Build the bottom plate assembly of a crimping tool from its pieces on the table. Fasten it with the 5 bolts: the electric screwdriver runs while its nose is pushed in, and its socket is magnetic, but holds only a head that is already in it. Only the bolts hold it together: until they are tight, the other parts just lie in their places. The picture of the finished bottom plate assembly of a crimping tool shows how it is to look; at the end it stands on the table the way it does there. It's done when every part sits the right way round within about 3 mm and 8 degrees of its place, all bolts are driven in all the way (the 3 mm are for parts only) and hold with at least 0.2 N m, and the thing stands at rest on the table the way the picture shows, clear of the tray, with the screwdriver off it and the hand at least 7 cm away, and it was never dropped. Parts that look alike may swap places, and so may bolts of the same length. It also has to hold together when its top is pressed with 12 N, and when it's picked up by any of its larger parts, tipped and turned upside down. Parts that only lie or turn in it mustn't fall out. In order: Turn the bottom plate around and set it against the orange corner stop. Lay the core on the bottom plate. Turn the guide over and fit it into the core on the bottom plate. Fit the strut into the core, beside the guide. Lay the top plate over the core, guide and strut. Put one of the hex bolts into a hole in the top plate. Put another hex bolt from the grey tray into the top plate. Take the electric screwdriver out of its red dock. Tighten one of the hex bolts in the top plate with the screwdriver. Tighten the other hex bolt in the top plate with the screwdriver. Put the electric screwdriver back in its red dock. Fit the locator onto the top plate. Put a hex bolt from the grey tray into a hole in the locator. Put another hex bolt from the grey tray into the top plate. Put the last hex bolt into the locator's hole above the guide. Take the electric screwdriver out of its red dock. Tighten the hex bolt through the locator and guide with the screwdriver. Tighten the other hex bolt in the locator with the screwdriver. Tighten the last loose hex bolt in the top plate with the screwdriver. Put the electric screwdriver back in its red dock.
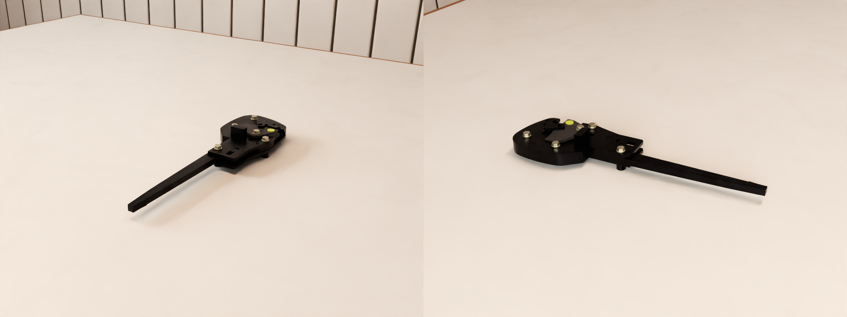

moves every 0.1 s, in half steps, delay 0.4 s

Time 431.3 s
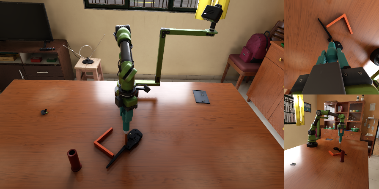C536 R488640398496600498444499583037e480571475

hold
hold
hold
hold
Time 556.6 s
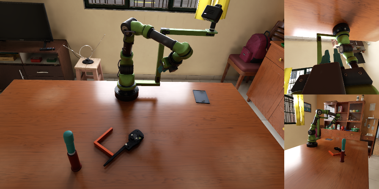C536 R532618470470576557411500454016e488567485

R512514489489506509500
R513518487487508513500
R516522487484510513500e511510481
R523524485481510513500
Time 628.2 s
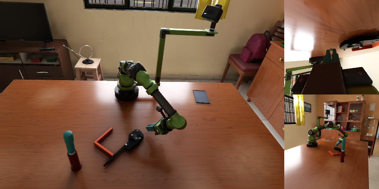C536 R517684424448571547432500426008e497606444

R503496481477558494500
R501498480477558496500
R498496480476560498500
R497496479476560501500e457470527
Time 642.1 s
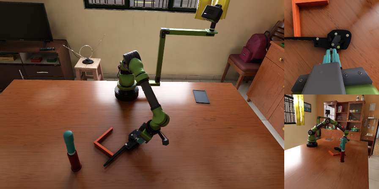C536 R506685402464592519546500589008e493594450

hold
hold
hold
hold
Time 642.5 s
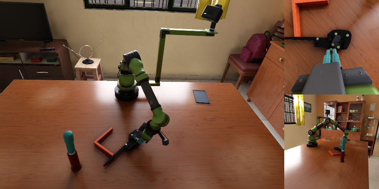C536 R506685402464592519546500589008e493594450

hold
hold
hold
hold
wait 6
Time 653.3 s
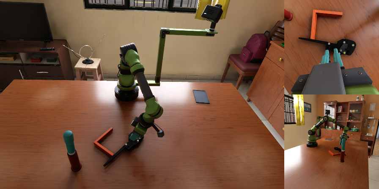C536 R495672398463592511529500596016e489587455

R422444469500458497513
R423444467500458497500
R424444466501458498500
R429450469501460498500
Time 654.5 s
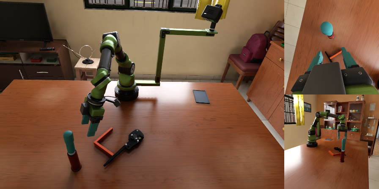C536 R448639379471594482446500584069e466578467

hold
hold
hold
hold
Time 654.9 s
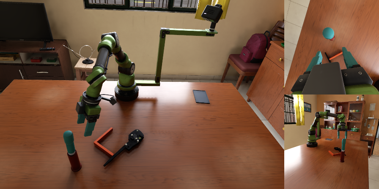C536 R447638379472594481444500583069e465578467

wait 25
R494502498
R482506490
R470510483500500500503
R461514475
R459516474499500502495e476530475
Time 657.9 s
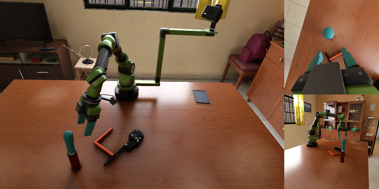C536 R447638379472594481444500583066e466578467

R464514478
R470510480498500499490
R474508481
R477508484500500500500
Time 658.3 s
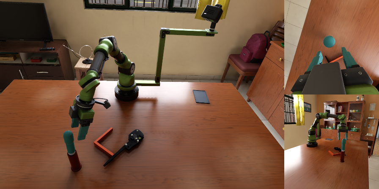C536 R440641375472594481444499583066e463582464

R482508487
R488506493
R493502496
R498500499500500500503
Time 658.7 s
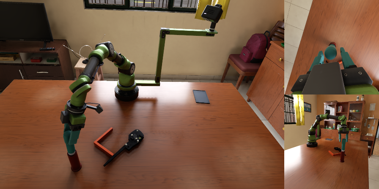C536 R434643370472594481444500583057e460588459

hold
hold
hold
R500500500500500500494
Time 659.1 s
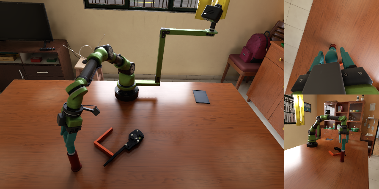C536 R431644369472594481444500583057e459590457

hold
hold
hold
hold
hold
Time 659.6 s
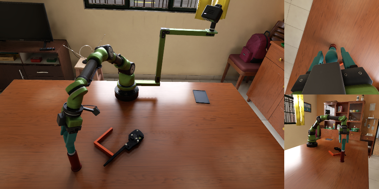C536 R431644369472594481444500583060e459590457

hold
R500500500500500500460
R500500500500500500460
R500500500500500500460
hold
R500500500500500500460
R500500500500500500490
R500500500500500500490
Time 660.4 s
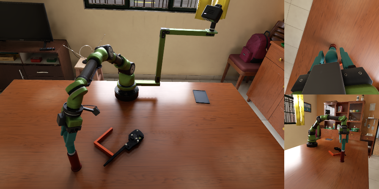C536 R431644369472594481444500583054e459590457

R500500500500500500490
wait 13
R500498500
R500488500
R500474500
R507464504
R516460508
R522464511
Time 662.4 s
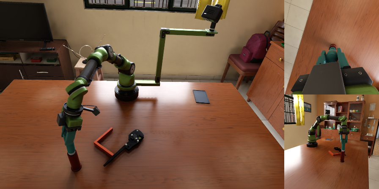C536 R431644369472594481444500583037e459590457

R524470515
R530476520
R536478522
R541486526
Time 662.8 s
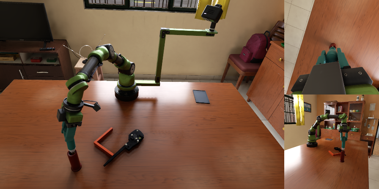C536 R433638370472594481444500583037e460589457

R544488529
R542486527
R536480522
R527470515
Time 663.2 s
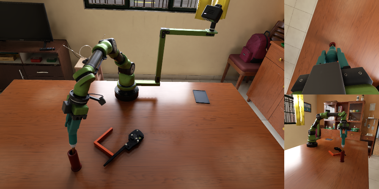C536 R438631373468592478444500583037e464582463

R523466514
R518462513
R515464513
R514468512
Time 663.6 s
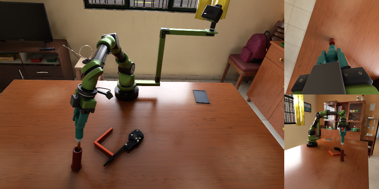C536 R444627377469593479444500583037e467578467

R509474508
R505486504
hold
R500498500499500502500
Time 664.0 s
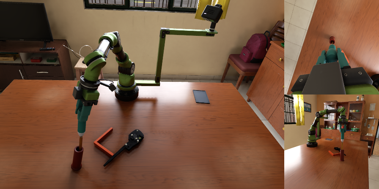C536 R447620379471594480444500583037e468578468

hold
hold
hold
hold
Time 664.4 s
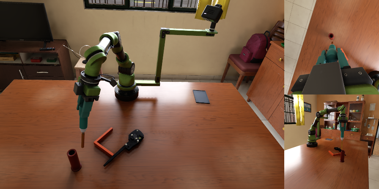C536 R448617380472594481444500583037e469578467

hold
hold
hold
hold
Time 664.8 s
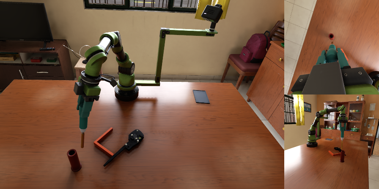C536 R448617380472594481444500583037e469577468

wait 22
R503494503
R515488510
R530484520
R548486527501500498500
R562494531503500497500
R574512533505500494500
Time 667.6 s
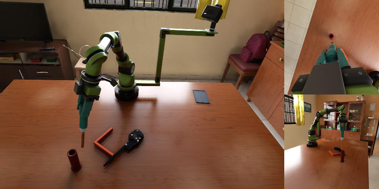C536 R449616381472594481444500583037e469577469

R578526531505500491500e511486525
R582534530505500491500
R582536530506500492500
R585534529506500492500
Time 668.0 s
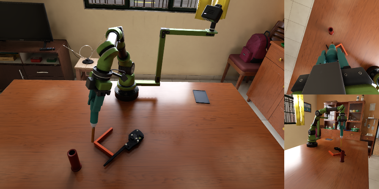C536 R460615387473595482444500583037e472573473

R579534530505500491500
R577532530505500491500
R568530528506500492500
R559526523505500494500
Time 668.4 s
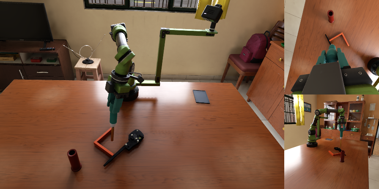C536 R478622393479597486444500583037e475570477

R546522517504500495500
R529512512503500497500
R518506507
hold
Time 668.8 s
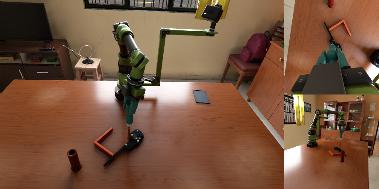C536 R493630399485598490444500583037e478569479

hold
hold
hold
R500498500
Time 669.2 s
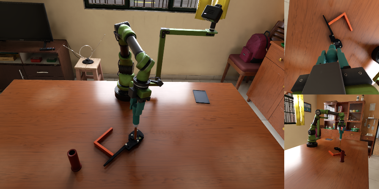C536 R499633401486599491444500583037e480569479

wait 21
R503502503
R513508506
R519512508
R515514507
R507512504
hold
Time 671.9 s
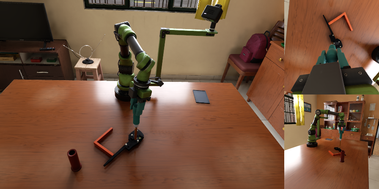C536 R499633401486599491444500583037e480569479

hold
hold
hold
hold
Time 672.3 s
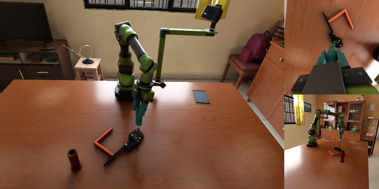C536 R502636403486599491444500583037e481569479

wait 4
R500502500
R500506500
R500510500
R500512500
R500512500
R502514501
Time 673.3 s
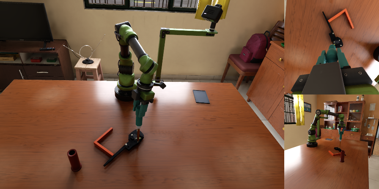C536 R502637403486599491444500583037e481569479

R502514501
hold
R500510503
R500512503
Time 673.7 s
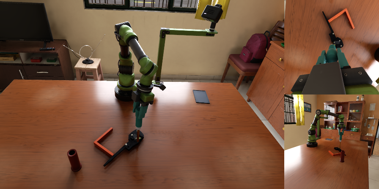C536 R502639403486599491444500583037e481569479

hold
R500512500
hold
R500512500
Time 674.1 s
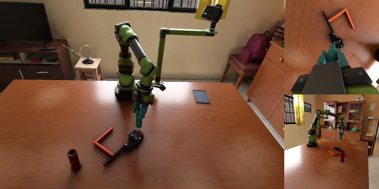C536 R502639403486599491444500583037e481569479

R500512500
R498512499
hold
R499512502
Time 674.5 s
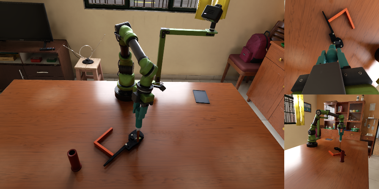C536 R502639402486599491444500583037e481570479

hold
hold
hold
R500512500
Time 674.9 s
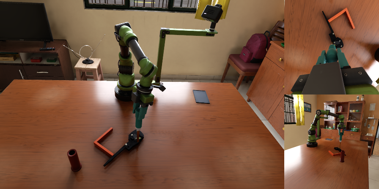C536 R502639402486599491444499583037e480570478

hold
hold
hold
hold
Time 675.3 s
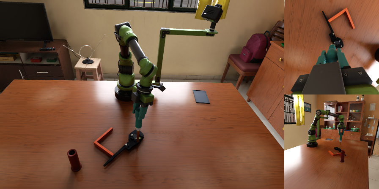C536 R502640402486599491444500583037e480570478

R499512502
hold
hold
R500512500
